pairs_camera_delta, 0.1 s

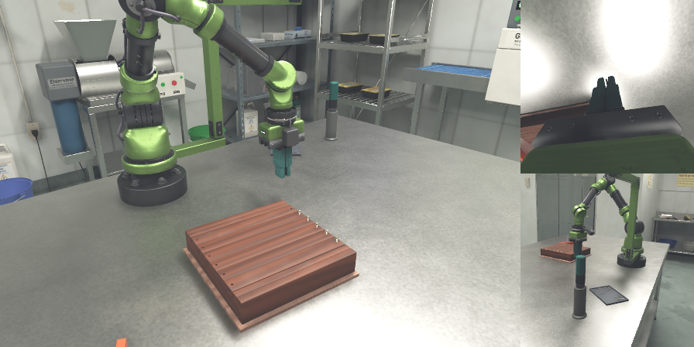R 54 -6 886, 5 90 43, 87 -25 43, 6. Camera 432, -2 -91 -41

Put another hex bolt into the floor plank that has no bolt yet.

position x=-15 y=+17 z=-48 rotation rx=-0.2 ry=+7.3 rz=+4.2 grip=-6
